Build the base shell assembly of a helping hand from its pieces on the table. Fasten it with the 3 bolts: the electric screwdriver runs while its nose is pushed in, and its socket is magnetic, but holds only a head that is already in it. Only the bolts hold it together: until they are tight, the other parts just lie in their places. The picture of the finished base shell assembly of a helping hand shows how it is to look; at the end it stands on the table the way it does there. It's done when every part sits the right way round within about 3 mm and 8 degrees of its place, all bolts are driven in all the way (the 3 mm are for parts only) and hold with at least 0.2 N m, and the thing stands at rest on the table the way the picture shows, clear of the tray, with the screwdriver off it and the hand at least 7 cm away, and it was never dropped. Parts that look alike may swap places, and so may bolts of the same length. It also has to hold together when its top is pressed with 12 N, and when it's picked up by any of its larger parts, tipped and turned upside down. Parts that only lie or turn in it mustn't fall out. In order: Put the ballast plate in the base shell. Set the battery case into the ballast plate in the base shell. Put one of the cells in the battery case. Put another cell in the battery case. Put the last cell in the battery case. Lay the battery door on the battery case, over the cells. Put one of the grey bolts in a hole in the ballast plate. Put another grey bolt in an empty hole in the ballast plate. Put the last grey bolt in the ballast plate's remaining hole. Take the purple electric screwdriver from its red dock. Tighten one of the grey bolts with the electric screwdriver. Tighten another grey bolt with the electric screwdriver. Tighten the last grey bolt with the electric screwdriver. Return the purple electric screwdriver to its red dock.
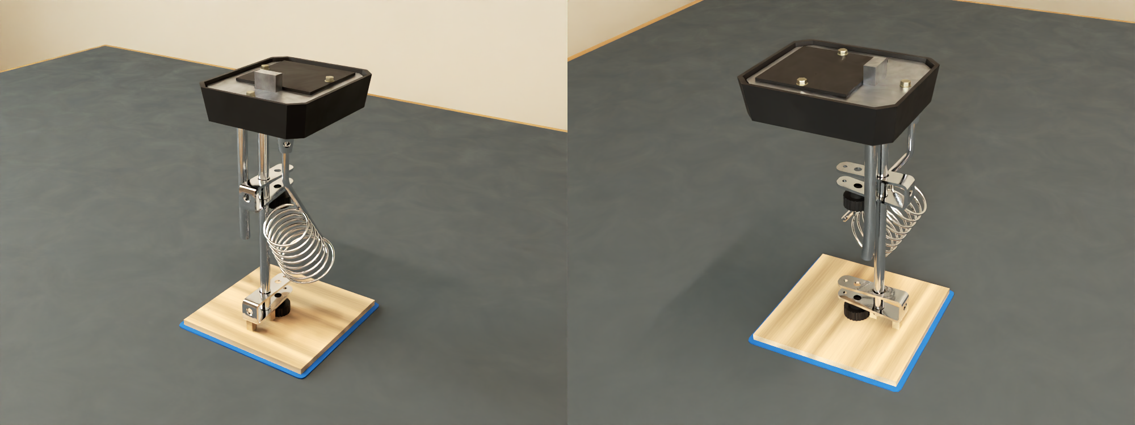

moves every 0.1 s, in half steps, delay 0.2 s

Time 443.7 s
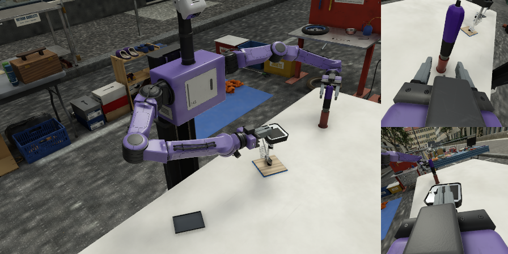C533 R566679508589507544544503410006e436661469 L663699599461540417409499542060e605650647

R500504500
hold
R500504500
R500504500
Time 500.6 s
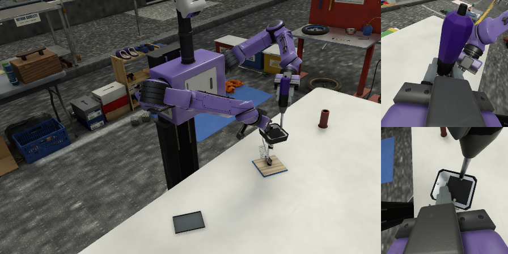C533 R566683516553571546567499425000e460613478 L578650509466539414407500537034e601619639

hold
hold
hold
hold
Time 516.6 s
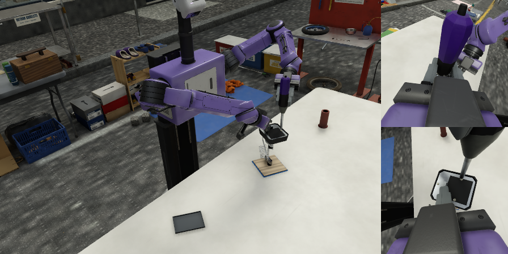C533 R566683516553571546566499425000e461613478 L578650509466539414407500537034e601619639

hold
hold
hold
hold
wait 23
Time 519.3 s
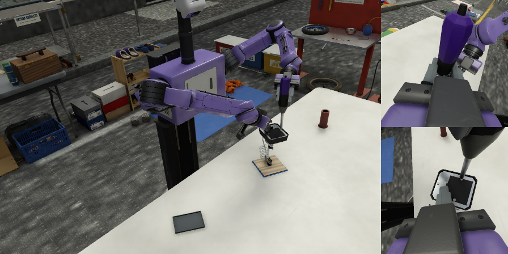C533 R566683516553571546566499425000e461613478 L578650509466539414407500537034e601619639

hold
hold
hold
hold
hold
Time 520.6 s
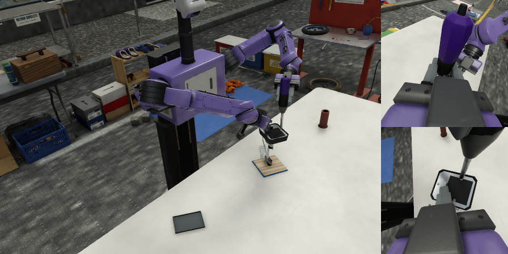C533 R566683516553571546566499425000e461613478 L578650509466539414407500537034e601619639

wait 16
L501502498
L499506497
L501508498
hold
L502504501
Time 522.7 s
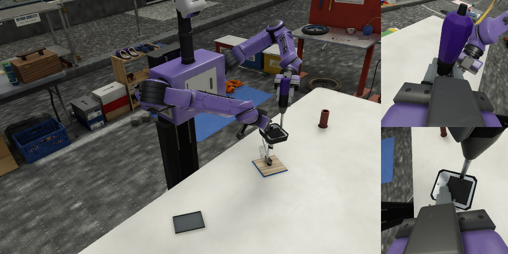C533 R566683516553571546566499425000e461613478 L578650509466539414407500537034e601620639

L500502500
hold
hold
hold
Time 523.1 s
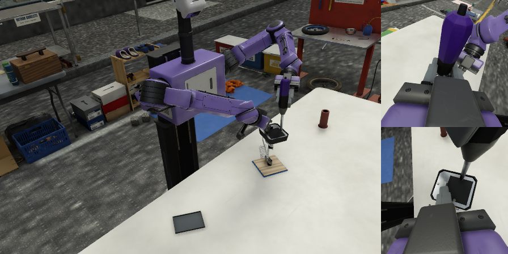C533 R566683516553571546566499425000e461613478 L578651509466539414407500537034e601620639

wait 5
L502500501
L502502501
L502504501
L500504500
L500504500
L500504500
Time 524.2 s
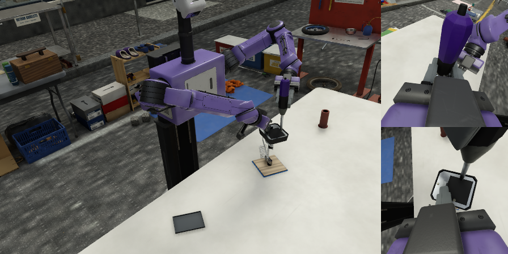C533 R566683516553571546566499425000e461613478 L578652509466539414407500537034e601620639

hold
L502504501
L502506501
hold
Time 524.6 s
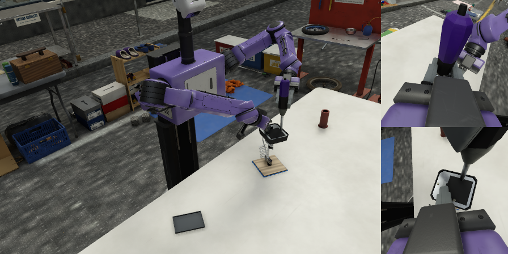C533 R566683516553571546566499425000e461613478 L578652509466539414407500536034e602620639

L500506500
hold
L498506499
L499506497
hold
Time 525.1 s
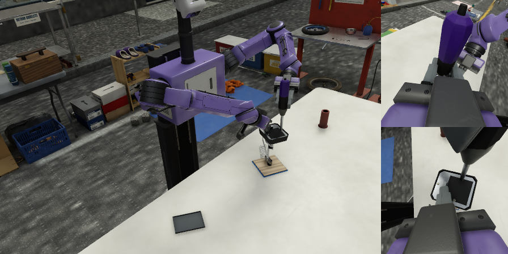C533 R566683516554571546566498425000e461613478 L578653509466538414407500536034e602621639

L502504497
L504504498
L503504499
R502506501 L503504502
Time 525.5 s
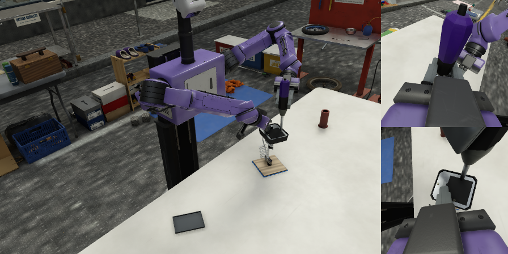C533 R566683516554571546566498425000e461613478 L578653509466539414407500536034e602620638

hold
L501506503
hold
L499504502
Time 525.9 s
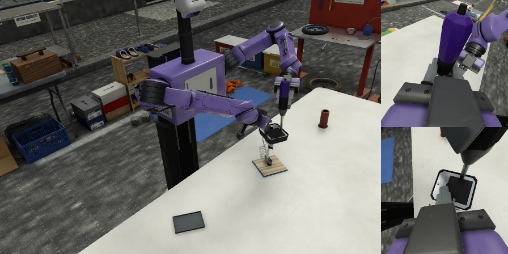C533 R566683516554571546566498425000e461613478 L578653509466539414407500537034e602621639

L498504499
hold
L500506500
L502506501
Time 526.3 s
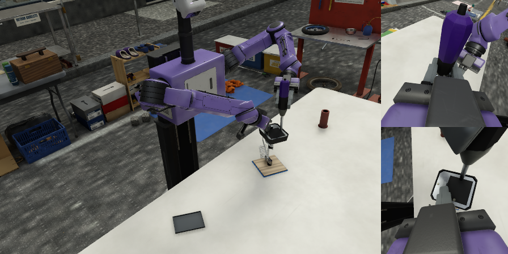C533 R566683516554571546566498425000e461613478 L578653509466539414407500536034e602621639

hold
hold
L502504501
hold
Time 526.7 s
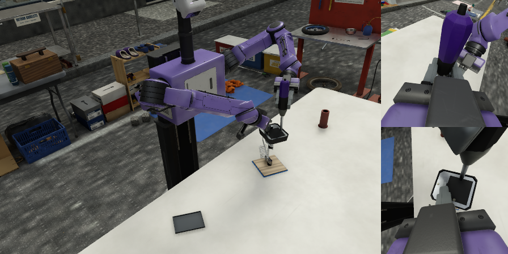C533 R566683516554571546566498425000e461613478 L578653509466539414407500536034e602621639

hold
hold
hold
hold
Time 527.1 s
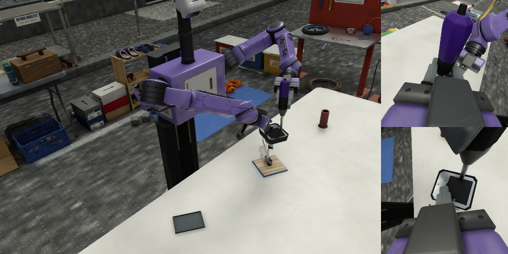C533 R566683516554571546566498425000e461613478 L578653509466538414407500536034e602621639

Le492482497
hold
hold
L500506500
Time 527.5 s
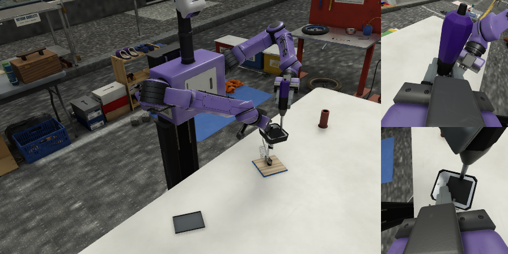C533 R566683516554571546566498425000e461613478 L578653509466538414407500537034e602621639

hold
hold
hold
hold
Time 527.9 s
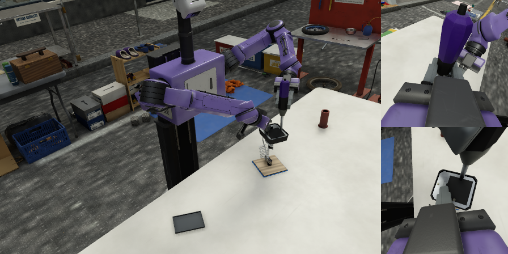C533 R566683516554571546566498425000e461613478 L578653509466538414407500536034e601619639

hold
hold
hold
hold
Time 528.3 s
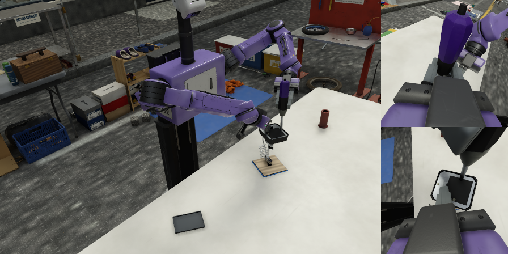C533 R566683516554571546566498425000e461613478 L578653509466538414407500536034e601619639

L500506500
hold
hold
hold
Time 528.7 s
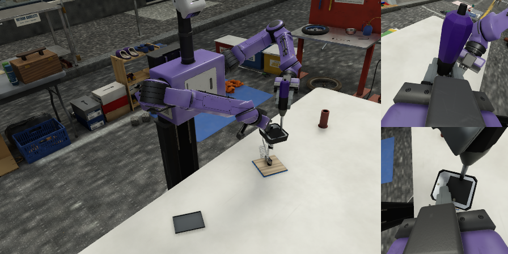C533 R566683516554571546566498425000e461613478 L578653509466538414407500536034e601619639

hold
hold
hold
hold
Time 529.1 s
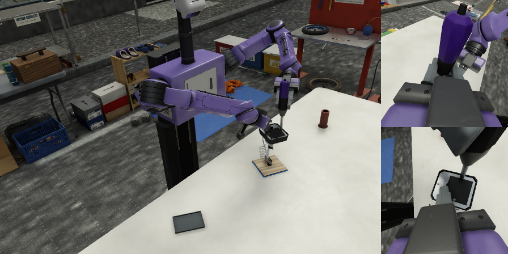C533 R566683516554571546566498425000e461613478 L578654509466538414407500536034e601619639

hold
hold
L502506501
hold
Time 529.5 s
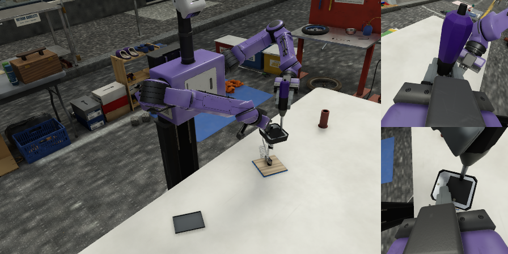C533 R566683516554571546566498425000e461613478 L578654509466538414407500536034e601619639

hold
L500504500
hold
hold
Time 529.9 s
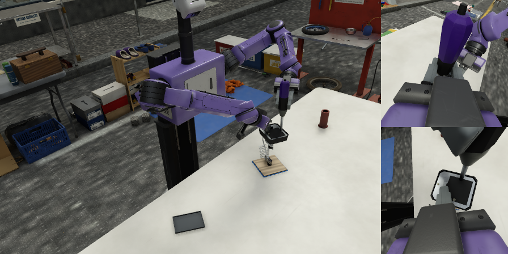C533 R566683516554571546566498425000e461613478 L578654509466538414407500536034e601620639

L500506500
hold
hold
hold
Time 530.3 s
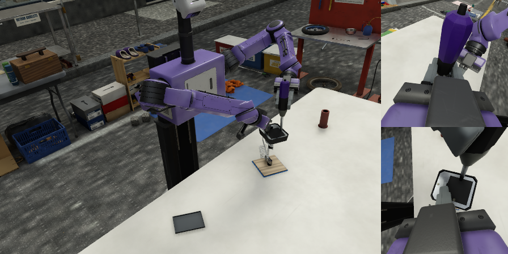C533 R566683516554571546566498425000e461613478 L578654509466538414407500536034e601620639

hold
hold
hold
hold
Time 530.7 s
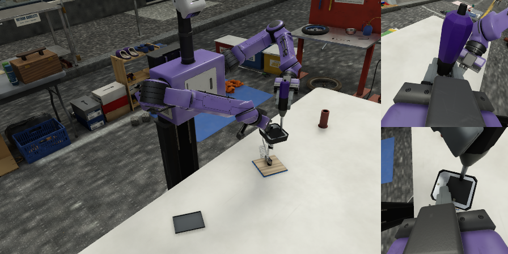C533 R566683516554571546566498425000e461613478 L578654509466538414407500536034e601620639

hold
hold
hold
Le495490497
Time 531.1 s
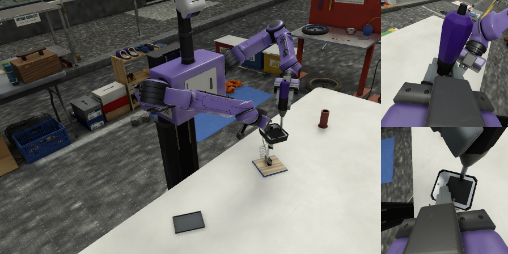C533 R566683516554571546566498425000e461613478 L578654509466538414407500536034e601620639

hold
hold
hold
hold
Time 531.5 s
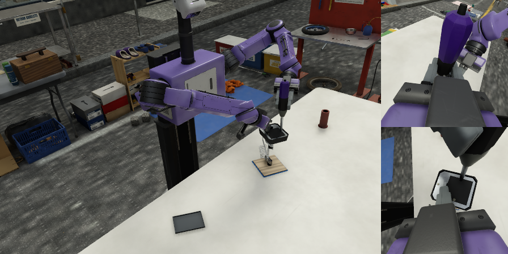C533 R566683516554571546566498425000e461613478 L578654509466538414407500536034e601619639

hold
L500506500
hold
hold
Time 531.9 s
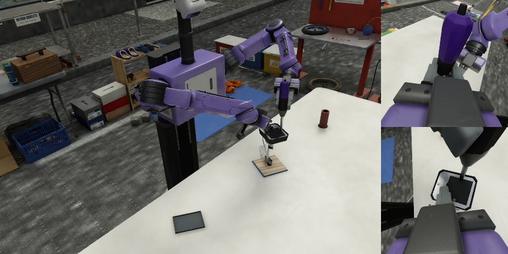C533 R566683516554571546566498425000e461613478 L578654509466538414407500536034e601619639

hold
hold
hold
hold
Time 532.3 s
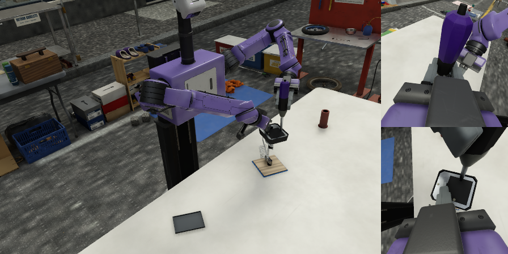C533 R566683516554571546566498425000e460613478 L578654509466538414407500536034e601619639

hold
hold
L500504500
hold
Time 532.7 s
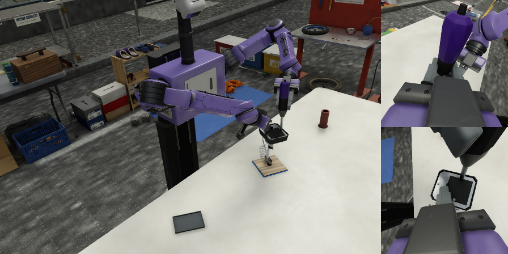C533 R566683516554571546566498425000e460613478 L578654509467538414407500536034e601619639

L500506500
hold
hold
hold
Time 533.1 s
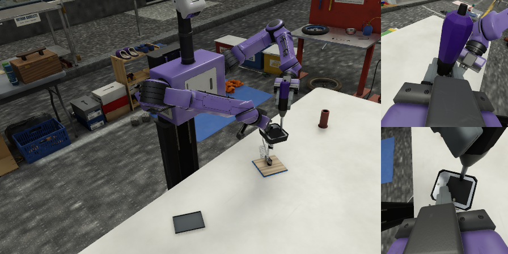C533 R566683516554571546566498425000e461613478 L578654509466538414407500536034e601619639

hold
hold
hold
hold
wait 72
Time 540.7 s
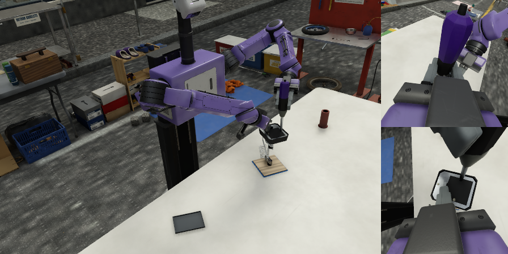C533 R566683516554571546566498425000e461613478 L578654509466538414407500536034e601619639

R501506498
hold
hold
R499508497
hold
R501510496
R499510494
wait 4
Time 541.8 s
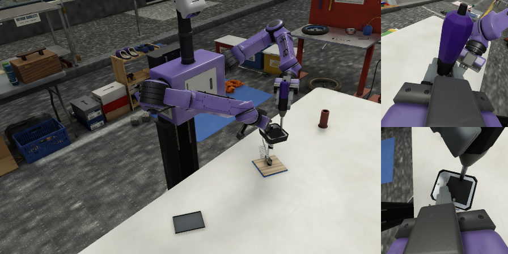C533 R566683516554570546567498425000e460614478 L578654509466538414407500536034e601619639

hold
hold
hold
hold
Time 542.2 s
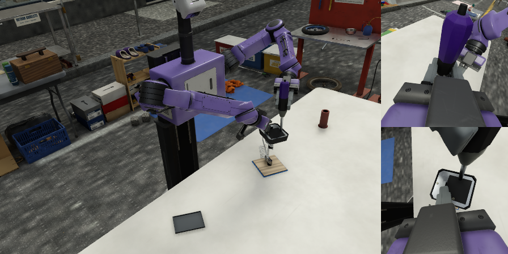C533 R566683515554570546566498425000e460614478 L578654509467538414407500536034e601619639

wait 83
L502500501
L502494501
L502486501
L502480501
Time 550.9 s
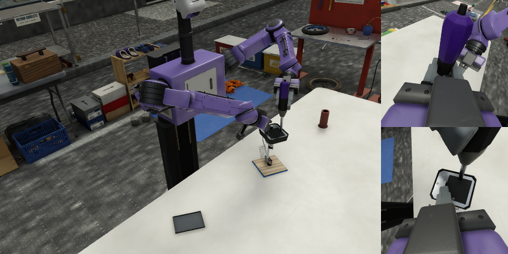C533 R566683515554570546566498425000e460614478 L578654509466538414407500536034e601619639

L504472501
L512466503
R500498500 L529474507
R501482498499502504500 L549484509
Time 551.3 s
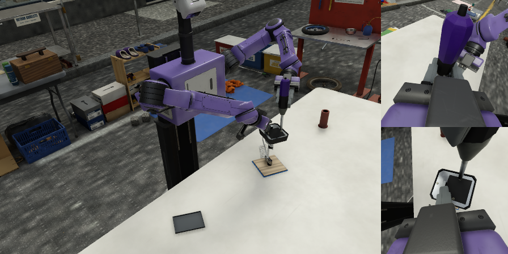C533 R566683515554570546566499425000e460614478 L578652510466539415407499537034e600617639

R499470497492508519500 L563494514
R497462493484516538540 L568498517
R494464491476524554500 L565500522
R493470488470532562540 L562500523
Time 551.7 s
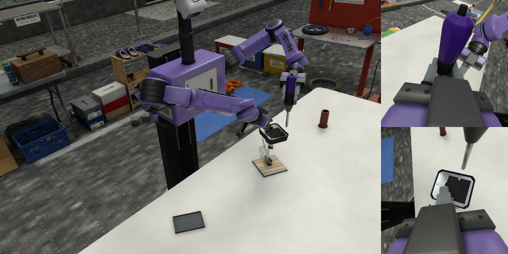C533 R566680515551573545565500424000e460612479 L585649511466539415407499537034e600619641

R496482481466536564540 L553500519
R499496473464538563540 L540500513
R501506470462538559512 L526500508
R501512470463536555500
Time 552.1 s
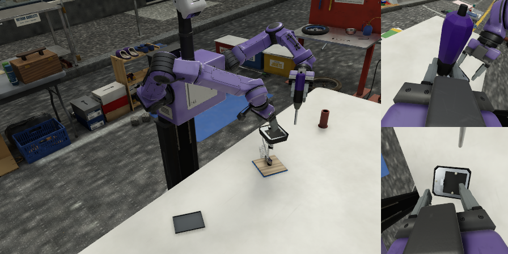C533 R566676513530592526551507415080e469597494 L594649514466539414407500537034e601623643

R502518475465530544500
R502524482473524532500
R501522488482516519500
hold
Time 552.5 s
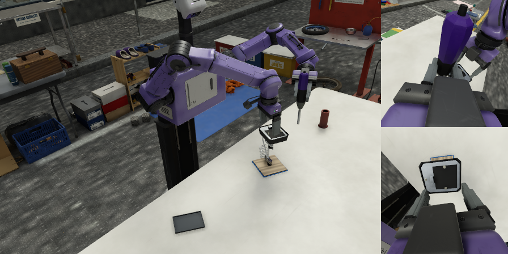C533 R566678509506600505533502406082e483594510 L597650515466539414407499537034e601624644

hold
hold
hold
hold
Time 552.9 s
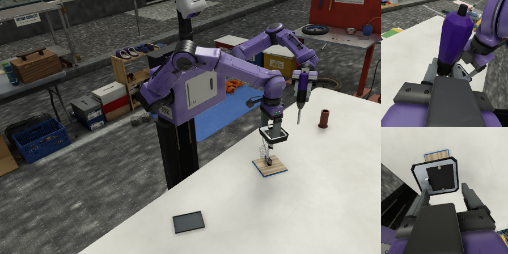C533 R566681507500600499528499404082e488596515 L597650515466539414407500537034e601624644

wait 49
R500502500
R499506497
R499508497
R499510497
R499512497
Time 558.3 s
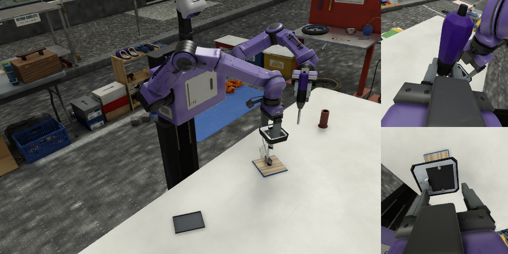C533 R566681507500600499528499404082e488596515 L597650515466539414407500537034e601624644

R499514497
R498514499
R500512500
R500508500
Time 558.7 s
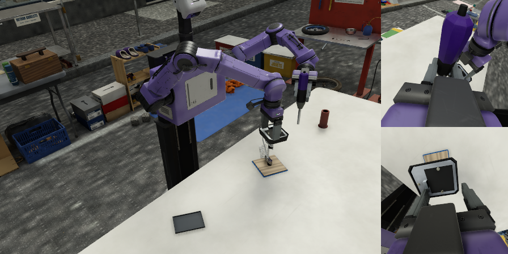C533 R566683507500600499528499404082e489597514 L597650515466539414407500537034e601624644

R500506500
R498506499
R497506501
R497508501
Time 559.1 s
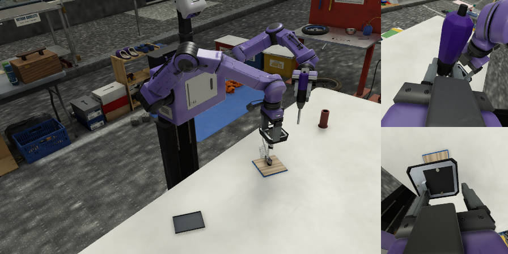C533 R567685507500600499528499404082e490597514 L597650515466539414407500537034e601624644

R497508501
hold
R499500502
hold
hold
